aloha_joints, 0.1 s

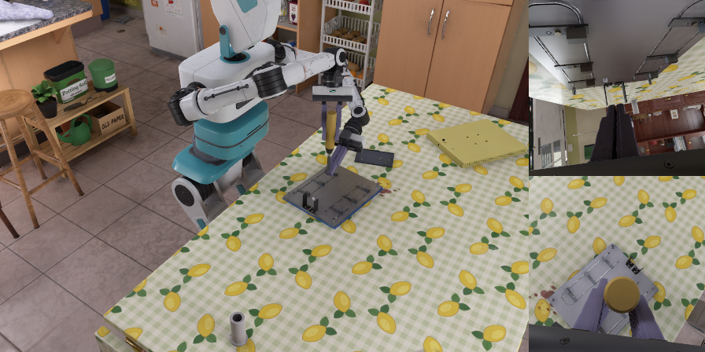R joints 116 -12 -98 76 -77 104 -36, 422 45 252, 22 -36 -91, -87 -50 -1, 31. L joints 52 58 -75 104 134 -42 97, 420 64 96, 3 -91 -41, 100 2 3, 2. Torso joints 316. Base. Camera 1045 -1211 1153, -46 65 -61, 82 57 -2
[0.912, 1.014, -1.310, 1.813, 2.342, -0.729, 1.689, 0.01, 2.030, -0.207, -1.717, 1.331, -1.337, 1.810, -0.631, 0.24, 0.316, 0.000, 0.000, 0.000]

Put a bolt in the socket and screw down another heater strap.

[0.908, 1.015, -1.305, 1.813, 2.349, -0.730, 1.682, 0.00, 2.028, -0.200, -1.715, 1.341, -1.340, 1.804, -0.640, 0.00, 0.316, 0.000, 0.000, 0.000]
